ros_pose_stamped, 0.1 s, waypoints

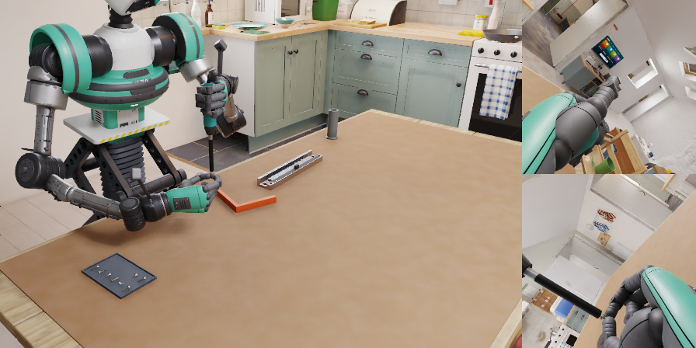R 498 -69 150, -21 96 18, 98 21 4, 0, tips 17 40 106, 19 52 108, 6 45 62, -10 43 56, -22 42 51. L 492 -134 371, -8 -100 4, -100 8 -2, 0, tips 65 -96 79, 22 -48 83, 5 -46 83, -11 -41 80, -29 -53 79. Base. Camera 1334 -843 658, -60 69 -41, 75 66 1
right_pose: {position: {x: 0.4981, y: -0.0695, z: 0.1501}, orientation: {x: -0.391, y: -0.509, z: -0.494, w: 0.587}}
right_gripper: {position: 0.0000}
right_thumb: {thumb_x: 0.0174, thumb_y: 0.0403, thumb_z: 0.1062}
right_index: {index_x: 0.0190, index_y: 0.0525, index_z: 0.1078}
right_middle: {middle_x: 0.0063, middle_y: 0.0451, middle_z: 0.0625}
right_ring: {ring_x: -0.0105, ring_y: 0.0431, ring_z: 0.0558}
right_little: {little_x: -0.0220, little_y: 0.0419, little_z: 0.0511}
left_pose: {position: {x: 0.4919, y: -0.1343, z: 0.3709}, orientation: {x: 0.464, y: -0.514, z: 0.495, w: 0.525}}
left_gripper: {position: 0.0000}
left_thumb: {thumb_x: 0.0649, thumb_y: -0.0955, thumb_z: 0.0793}
left_index: {index_x: 0.0217, index_y: -0.0483, index_z: 0.0834}
left_middle: {middle_x: 0.0050, middle_y: -0.0458, middle_z: 0.0832}
left_ring: {ring_x: -0.0110, ring_y: -0.0405, ring_z: 0.0804}
left_little: {little_x: -0.0295, little_y: -0.0526, little_z: 0.0791}
base: {forward: 0.0000, left: 0.0000, turn_left: 0.000}

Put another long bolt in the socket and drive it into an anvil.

right_pose: {position: {x: 0.5009, y: -0.0696, z: 0.1521}, orientation: {x: -0.391, y: -0.509, z: -0.494, w: 0.586}}
right_gripper: {position: 0.0008}
right_thumb: {thumb_x: 0.0195, thumb_y: 0.0544, thumb_z: 0.0972}
right_index: {index_x: 0.0229, index_y: 0.0370, index_z: 0.0953}
right_middle: {middle_x: 0.0063, middle_y: 0.0444, middle_z: 0.0635}
right_ring: {ring_x: -0.0107, ring_y: 0.0434, ring_z: 0.0555}
right_little: {little_x: -0.0215, little_y: 0.0419, little_z: 0.0511}
left_pose: {position: {x: 0.4918, y: -0.1333, z: 0.3707}, orientation: {x: 0.465, y: -0.516, z: 0.493, w: 0.523}}
left_thumb: {thumb_x: 0.0644, thumb_y: -0.0955, thumb_z: 0.0797}
left_index: {index_x: 0.0218, index_y: -0.0489, index_z: 0.0805}
left_middle: {middle_x: 0.0050, middle_y: -0.0467, middle_z: 0.0804}
left_ring: {ring_x: -0.0111, ring_y: -0.0416, ring_z: 0.0779}
left_little: {little_x: -0.0295, little_y: -0.0523, little_z: 0.0786}
base: {forward: 0.0002, left: -0.0007, turn_left: 0.000}
